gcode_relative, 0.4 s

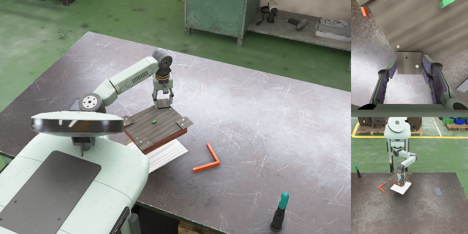R 808 56 205, 1 2 -100, -56 83 1, 59. Base. Camera -470 -560 1448, 67 29 -69, 39 -92 -1

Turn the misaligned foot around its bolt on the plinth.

G91 G1 X1.0 Y-0.6 Z-0.5 A-0.2 B-0.5 C0.0 S45.4
